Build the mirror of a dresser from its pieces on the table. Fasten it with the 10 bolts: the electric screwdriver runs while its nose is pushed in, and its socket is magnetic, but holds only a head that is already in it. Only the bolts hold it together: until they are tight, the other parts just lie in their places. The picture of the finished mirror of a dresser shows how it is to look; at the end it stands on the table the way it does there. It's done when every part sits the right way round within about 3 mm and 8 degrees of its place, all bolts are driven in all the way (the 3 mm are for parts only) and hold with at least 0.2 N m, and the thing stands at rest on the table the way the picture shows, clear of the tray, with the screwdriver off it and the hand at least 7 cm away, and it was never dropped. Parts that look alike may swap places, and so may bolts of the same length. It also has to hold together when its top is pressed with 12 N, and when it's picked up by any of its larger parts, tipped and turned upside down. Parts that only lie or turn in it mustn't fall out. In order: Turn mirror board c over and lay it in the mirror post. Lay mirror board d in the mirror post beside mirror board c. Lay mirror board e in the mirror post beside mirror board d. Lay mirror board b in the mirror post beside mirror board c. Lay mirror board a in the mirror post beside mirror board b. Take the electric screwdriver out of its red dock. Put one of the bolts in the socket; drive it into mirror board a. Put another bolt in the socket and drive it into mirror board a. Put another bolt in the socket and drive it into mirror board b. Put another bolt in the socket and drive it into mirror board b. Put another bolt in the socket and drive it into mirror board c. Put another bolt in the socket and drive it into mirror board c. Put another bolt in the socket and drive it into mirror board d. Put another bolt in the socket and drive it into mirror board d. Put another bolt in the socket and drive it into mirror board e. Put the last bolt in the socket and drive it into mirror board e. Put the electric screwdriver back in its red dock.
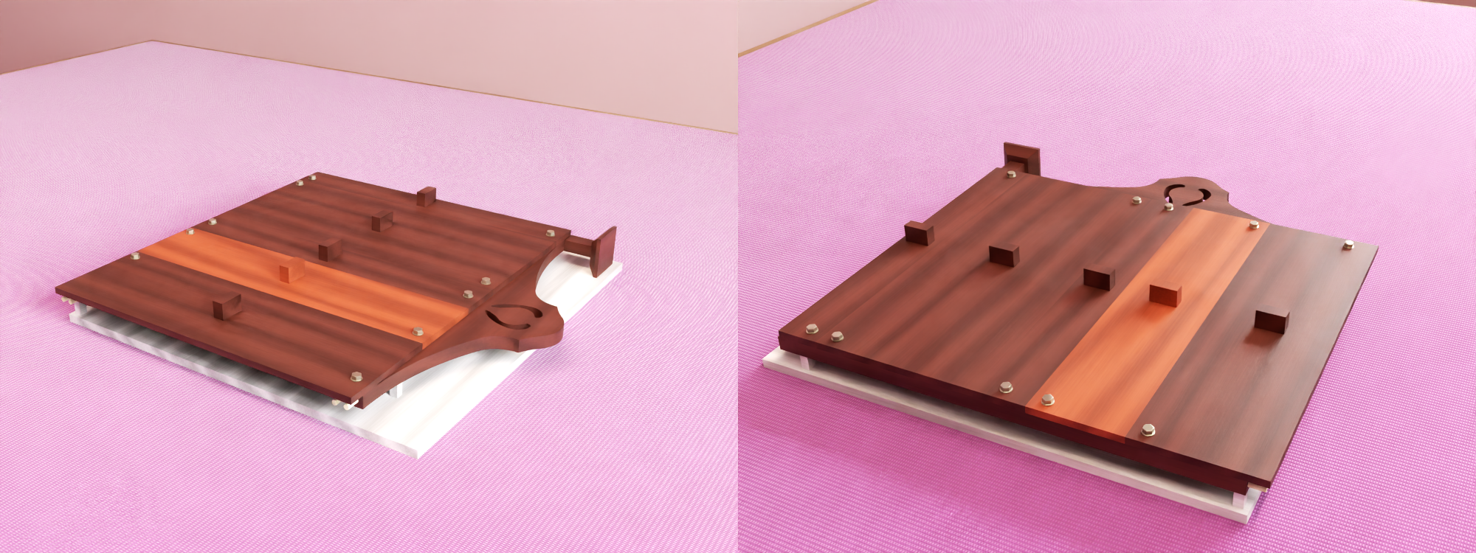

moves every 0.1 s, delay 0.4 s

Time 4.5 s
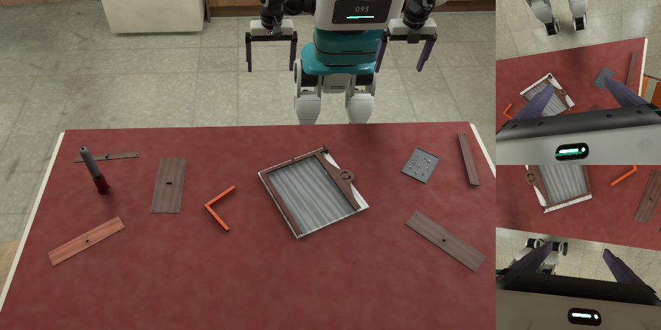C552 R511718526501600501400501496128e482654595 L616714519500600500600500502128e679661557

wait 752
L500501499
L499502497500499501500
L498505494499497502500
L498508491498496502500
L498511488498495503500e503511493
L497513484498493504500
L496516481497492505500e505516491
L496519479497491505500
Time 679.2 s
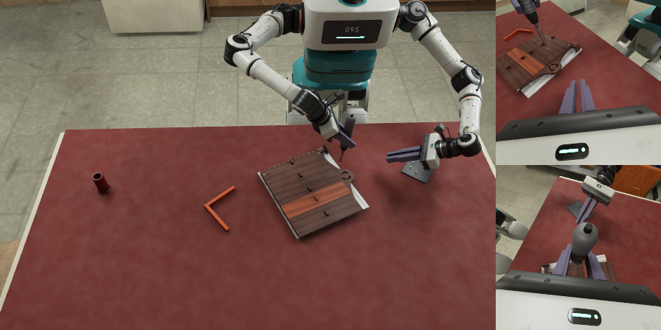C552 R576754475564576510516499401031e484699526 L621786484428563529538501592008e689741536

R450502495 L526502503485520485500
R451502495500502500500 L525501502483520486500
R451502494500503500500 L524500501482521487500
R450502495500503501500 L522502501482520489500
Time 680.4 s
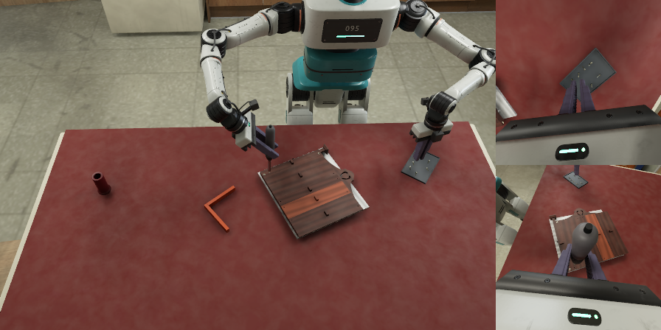C552 R515760468565576502504500400031e464706543 L650793487501600496595500530009e702728543

hold
hold
hold
hold
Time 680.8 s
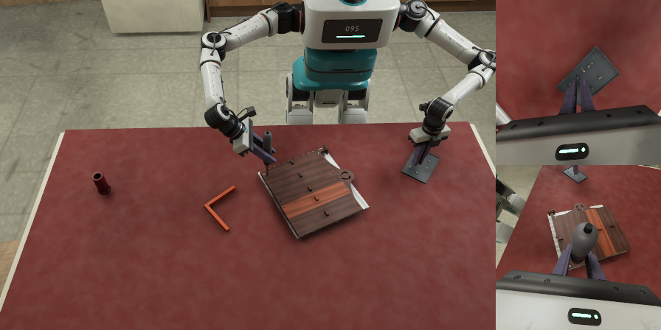C552 R513765468565576502503500400031e464708542 L651799487501600495596500529009e702730544

hold
hold
hold
hold
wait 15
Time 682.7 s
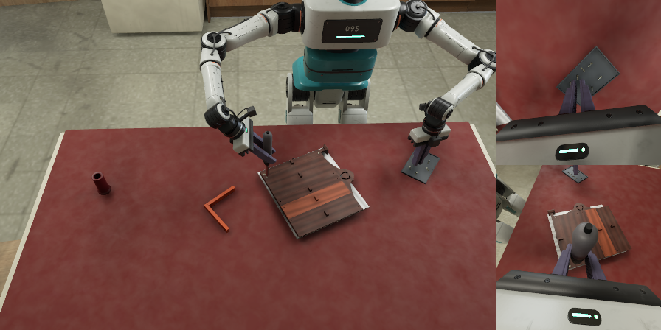C552 R513765468565576502503500400031e464708542 L651799487501600495596500529009e702730544

hold
hold
hold
hold
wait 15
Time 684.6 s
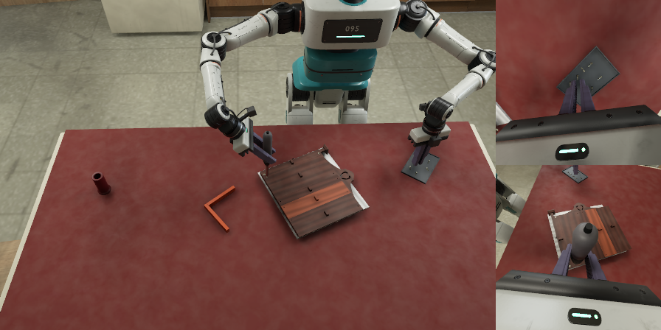C552 R513765468565576502503500400031e464708542 L651799487501600495596500529009e702730544

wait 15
R500500500 L499503500
R499501500 L499507500
R499501500 L500509500
R500501500 L500509500
R500502500 L499508500
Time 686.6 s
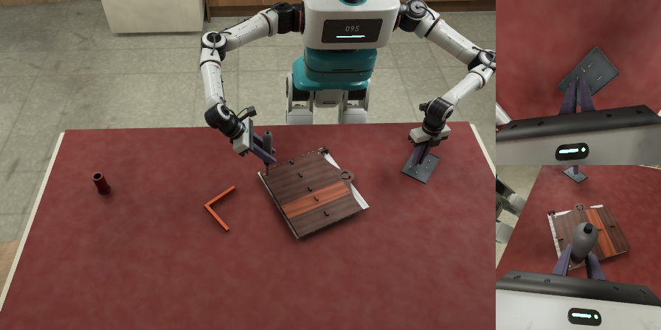C552 R513765468565576502503500400031e464708542 L651799487501600495596500529009e702730544

L499506500
R499501500 L500503500
hold
R500500500 L501501500500500500497
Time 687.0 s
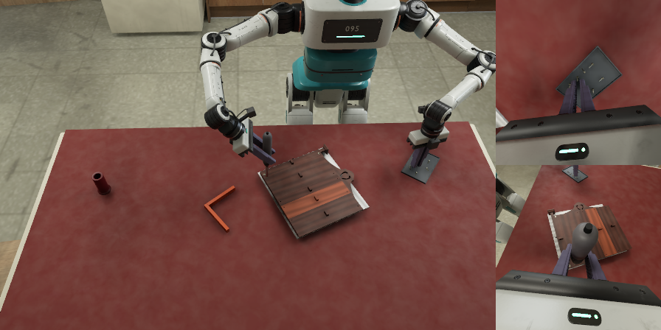C552 R513766468565576502503500400031e464708542 L650802487501600495596500529009e702731544

R500501500
R500502500
R500502500
R500502500 L500501501500500500497
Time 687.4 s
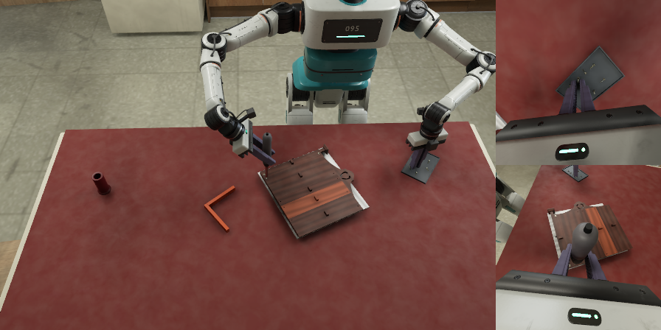C552 R513767468565576502503500400031e464708542 L650804487501600495596501529009e702732544

hold
L500501500
L500501500500500500506
hold
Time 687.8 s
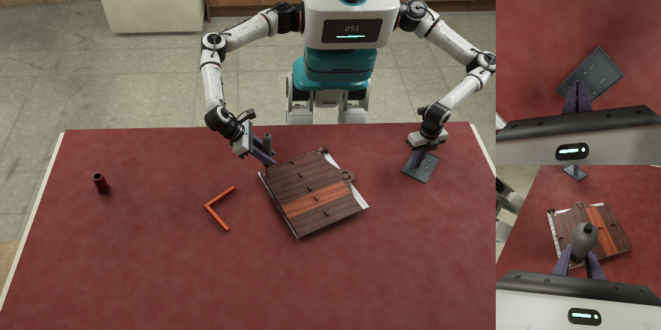C552 R513768468565576502503500400031e464709542 L650804487501600495596501529003e702732544

hold
hold
hold
hold
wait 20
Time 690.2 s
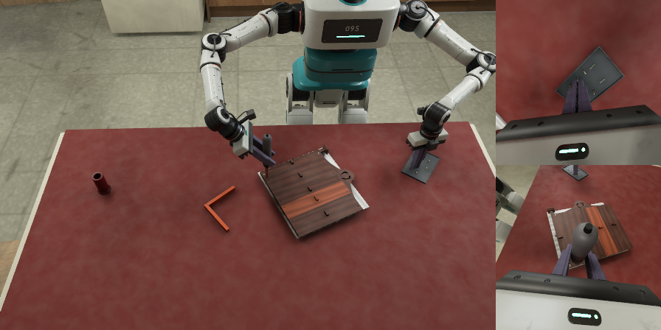C552 R513769468565576502503500400031e464709542 L650804487501600495596500529002e702732544

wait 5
L500500500
R500502500 L500494500
R500504500 L500486500
R500506500 L499476500501499500500
R500509500 L496473500504497501500
L488480500511490504500
R500506500 L480489500517483507500
L475495499519481509500
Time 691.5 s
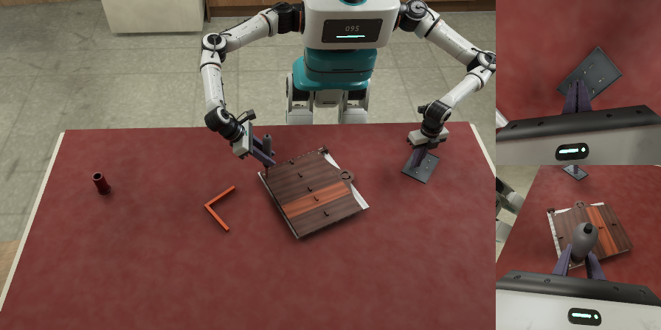C552 R513769468565576502503500400031e464709542 L650801487501600495596500529002e702731544

L474497499518480510500
L474498499517480512500
R500506500 L474498498516480514500
L473497497516479516500
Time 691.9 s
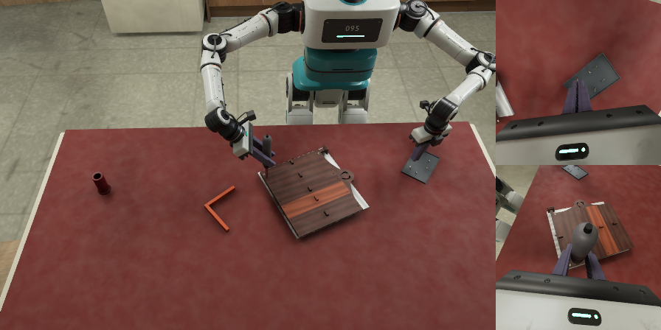C552 R513770468565576502503500400031e464709542 L645792487494599510590501543002e697729538

L472497495515479517500
L473497494513479517500
R500506500 L473496494511479518500
L473495493510480520500
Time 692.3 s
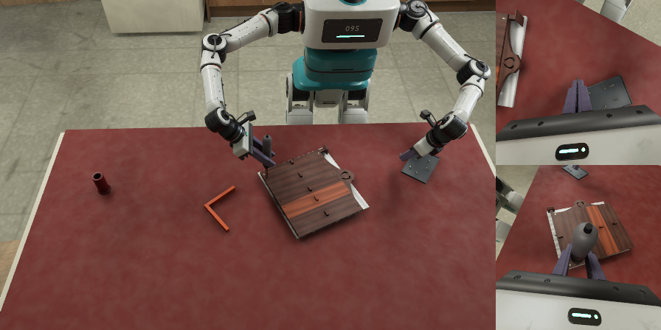C552 R513770468565576502503500400031e464710542 L635791487474592529576501565002e689732532

L473495491509480521500
R500506500 L473495491507479521500
L474494491505479521500
L477494491503482520500
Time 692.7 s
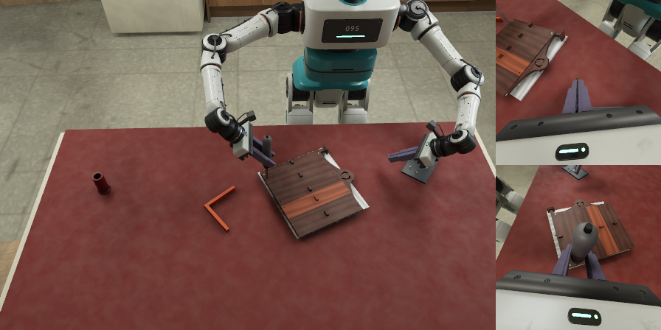C552 R513770468565576502503500400031e464710542 L622789485438571533547500588002e687739533

L482495492502485517500
R500506500 L487497494501488512500
L492498496500492508500
hold
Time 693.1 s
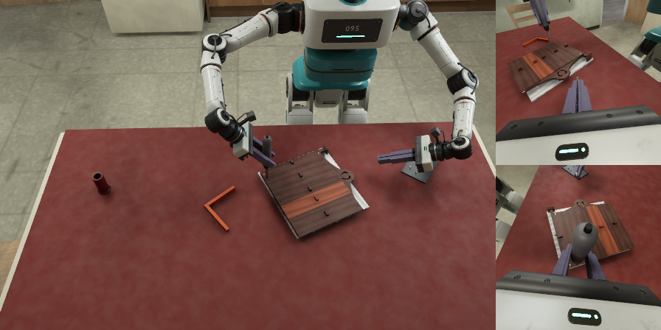C552 R513770468565576502503500400031e464710542 L610787481411544516518501598002e690749542

hold
L500501500501500500500
hold
R500506501
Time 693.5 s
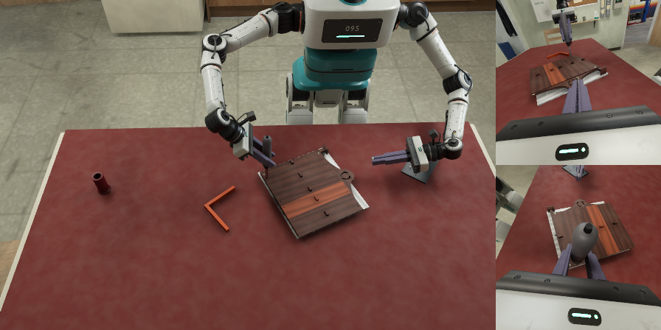C552 R513770468565576502503500400031e464710542 L604785479403526500500501600002e691757550

hold
hold
hold
hold
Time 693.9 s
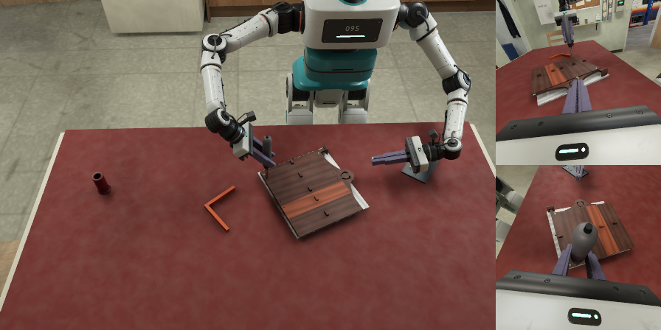C552 R513771468565576502503500400031e464710542 L604785478403524498498500600002e690757550

hold
R500505500
hold
hold
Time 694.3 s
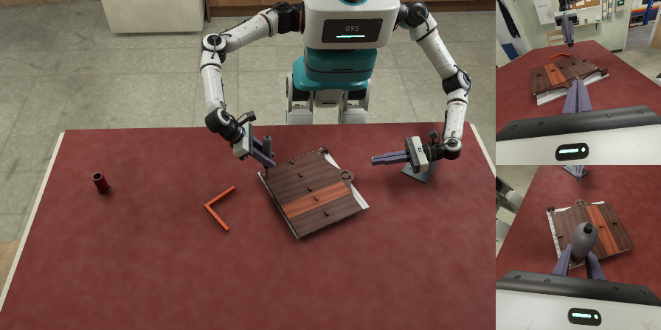C552 R513771468565576502503499400031e464710542 L604785479403524498498500600002e690757550

hold
hold
hold
hold
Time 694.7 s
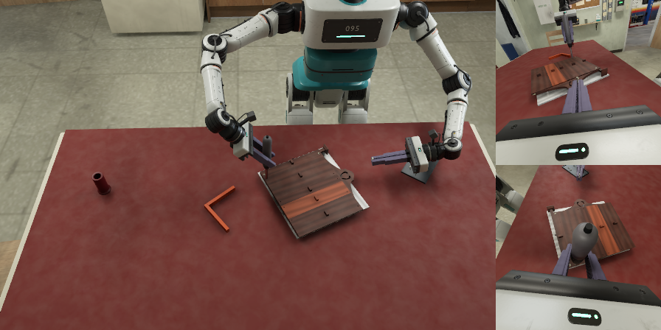C552 R513771468565576502503500400031e464710542 L604785479403524498498500600002e690757550

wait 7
R500504500
R500501500
R500499500500499500500
R500500501500497500500
R500501501500496500500
R500501501500496500500
R500500501500497499500
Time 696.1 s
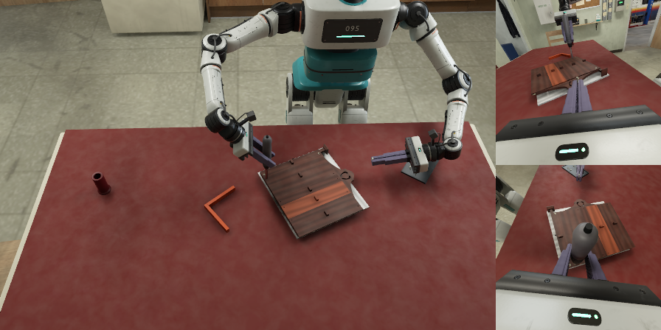C552 R513770468565576502503500400031e464710542 L604785479403524498498500600002e690757550

R500498500500498500500
R500495500
R500491500
R500486500
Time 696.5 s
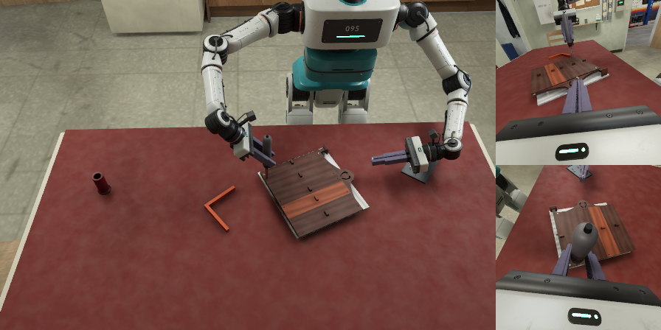C552 R513770468565576505508500400031e465710540 L604785478403524498498500600002e690757550

R500485500
R500489500
R500494500
hold
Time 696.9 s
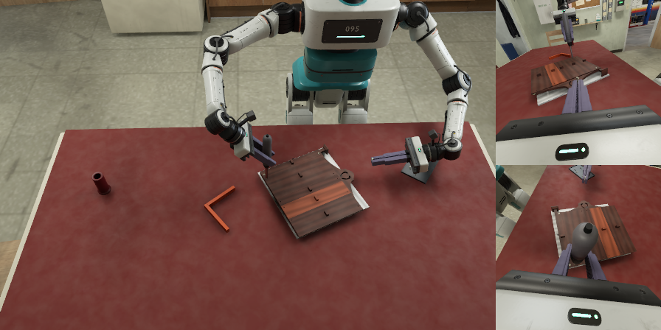C552 R513768468565576507510500401031e466709540 L604785478403524499498500600002e690757550

hold
hold
hold
hold
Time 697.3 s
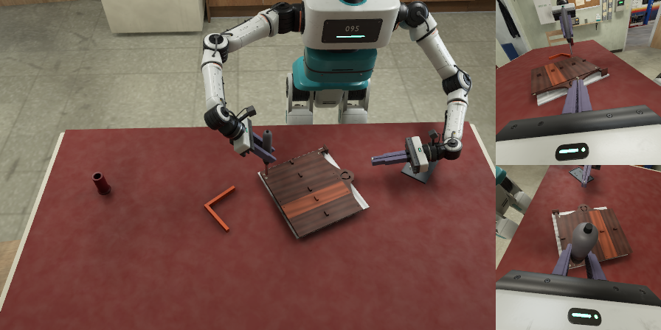C552 R513764468565576506510500401031e465708540 L604785478403524498498500600002e690757550

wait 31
R501498500
R505494501
R511488501
R518481502
R527477503500499500500
R536479504500496500500
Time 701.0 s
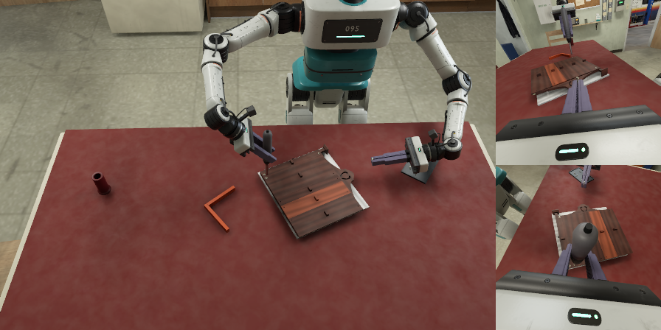C552 R514764468565576507510500401031e466708540 L604785478403524498498500600002e690757550

R543484504500494499500
R547491505500494499500
R548495506500493500500e516493485
R548495506500492500500
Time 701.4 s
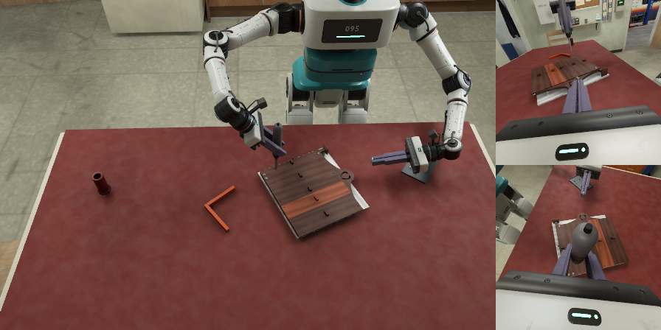C552 R523756470564576507512500401031e466705540 L604785478403524499498500600002e690757550

R548495506500493499500
R548496505500493499500
R548495506500492500500
R548495506500492500500
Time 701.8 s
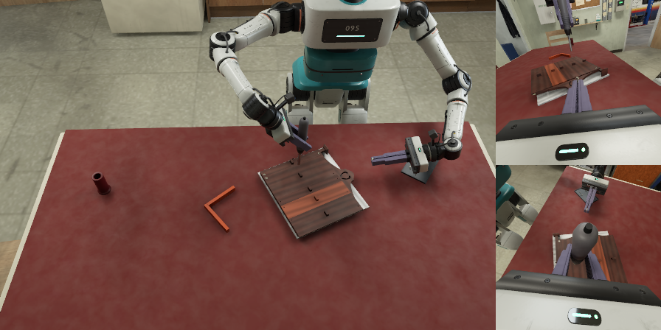C552 R544752472563576514522500402031e472702534 L604785478403524498498500600002e690757550

R548495506499493499500
R547496506499493499500
R547497505500493500500
R548496505500493500500
